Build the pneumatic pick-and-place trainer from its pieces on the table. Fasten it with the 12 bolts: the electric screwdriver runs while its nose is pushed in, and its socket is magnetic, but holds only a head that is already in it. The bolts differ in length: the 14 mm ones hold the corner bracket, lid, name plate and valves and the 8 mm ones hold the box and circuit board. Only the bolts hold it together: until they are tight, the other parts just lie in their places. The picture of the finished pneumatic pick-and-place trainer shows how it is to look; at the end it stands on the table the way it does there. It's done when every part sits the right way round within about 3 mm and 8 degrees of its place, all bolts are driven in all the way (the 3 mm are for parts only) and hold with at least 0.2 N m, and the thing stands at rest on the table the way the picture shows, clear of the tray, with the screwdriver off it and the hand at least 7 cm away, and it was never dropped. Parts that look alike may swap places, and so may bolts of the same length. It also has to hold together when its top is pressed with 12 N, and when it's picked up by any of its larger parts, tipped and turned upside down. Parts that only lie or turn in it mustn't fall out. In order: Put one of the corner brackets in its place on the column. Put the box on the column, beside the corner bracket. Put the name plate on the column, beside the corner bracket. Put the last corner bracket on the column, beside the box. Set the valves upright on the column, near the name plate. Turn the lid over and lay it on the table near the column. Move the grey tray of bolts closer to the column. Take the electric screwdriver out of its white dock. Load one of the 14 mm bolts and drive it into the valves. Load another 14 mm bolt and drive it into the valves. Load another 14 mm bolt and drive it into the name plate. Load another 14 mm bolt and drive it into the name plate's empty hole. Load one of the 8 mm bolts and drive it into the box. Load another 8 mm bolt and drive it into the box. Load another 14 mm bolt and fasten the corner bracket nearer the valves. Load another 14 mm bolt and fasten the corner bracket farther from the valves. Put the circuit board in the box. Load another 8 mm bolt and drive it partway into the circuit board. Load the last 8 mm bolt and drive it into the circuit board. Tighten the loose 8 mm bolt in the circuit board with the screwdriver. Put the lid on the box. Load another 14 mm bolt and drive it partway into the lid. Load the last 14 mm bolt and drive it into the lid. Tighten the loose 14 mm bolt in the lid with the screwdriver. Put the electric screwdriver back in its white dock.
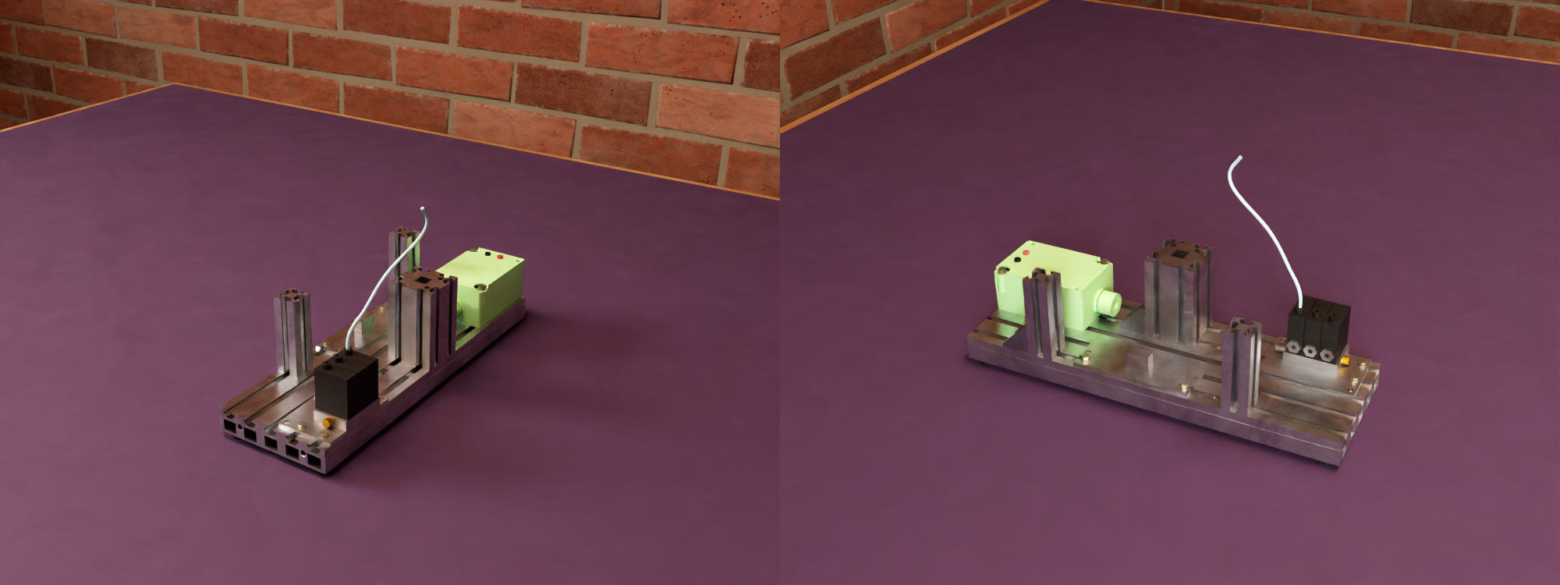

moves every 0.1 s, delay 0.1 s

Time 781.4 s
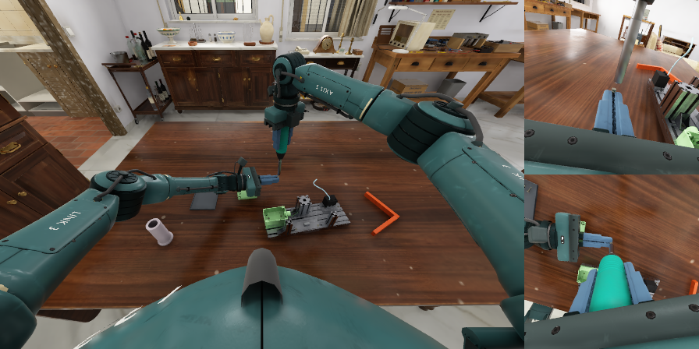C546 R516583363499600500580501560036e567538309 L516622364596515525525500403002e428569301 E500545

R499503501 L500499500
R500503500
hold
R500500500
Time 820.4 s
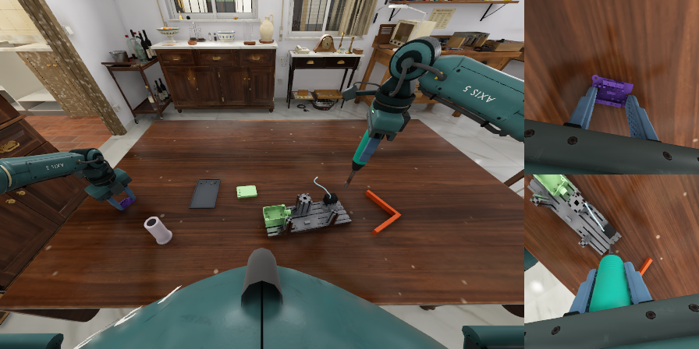C546 R568573339499600500535501594036e616536283 L372636345499600501542499591042e383545280 E500545

hold
hold
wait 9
L500500500500500500494
L499500499
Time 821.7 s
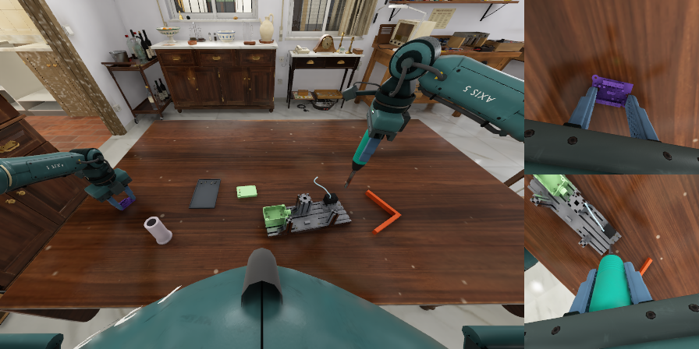C546 R568573339499600499535501594036e616536283 L372636344499600501542500591039e383545280 E500545

L499500500500500500494
hold
hold
L500501500500500500494
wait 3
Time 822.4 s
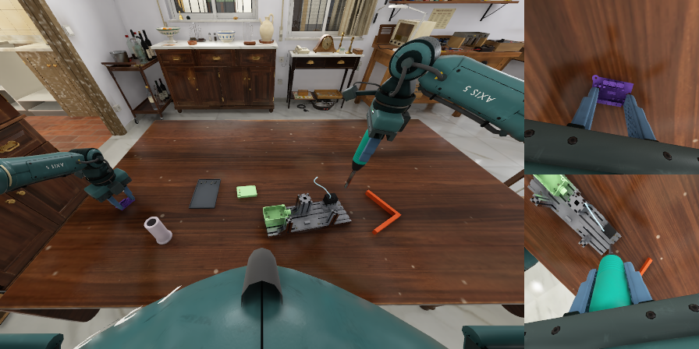C546 R568573339499600499535501594036e616536283 L371636344499600501542500591037e383545280 E500545

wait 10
L500499499
L500496499
L500489500
L501483500
L504480500500501499500
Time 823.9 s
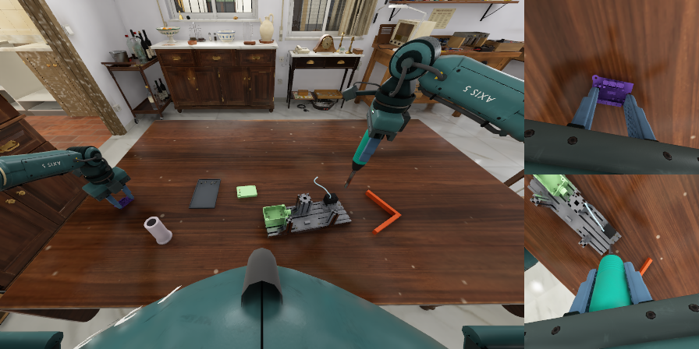C546 R568573339499600499535501594036e616536283 L372632344499600501542500591037e382543279 E500545

L509480499500502499500
L520482498500504500500
L531486496500506500500
L540491495500508500500
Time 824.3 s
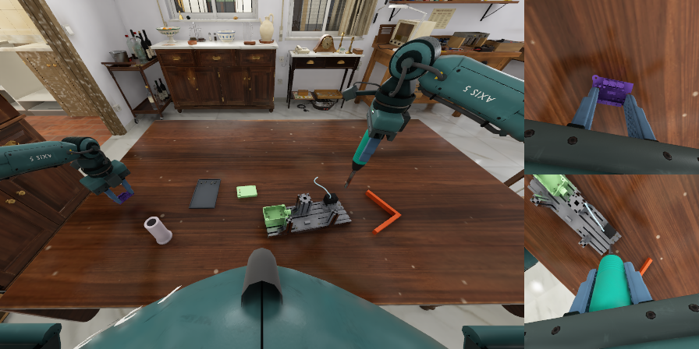C546 R568573339499600499535501594036e616536283 L380625343500600501547499588037e379538276 E500545

L546494494500509500500
L549495493500510500500
L550495492500510499500
L549495493500510499500
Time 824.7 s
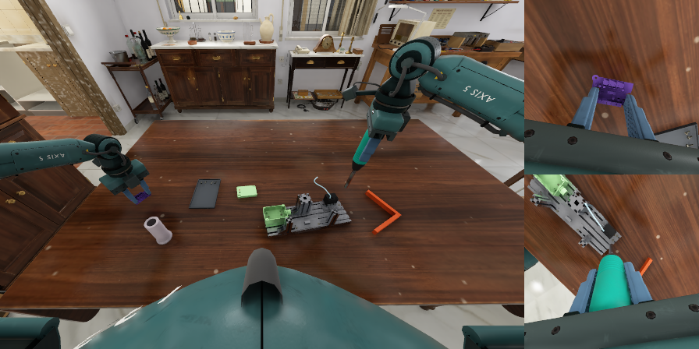C546 R568573339499600499535501594036e616536283 L399622341500600501559499581037e380535276 E500545

L549496493500510499500
L549496494500510500500
L549496493500510500500
L548496493500510500500
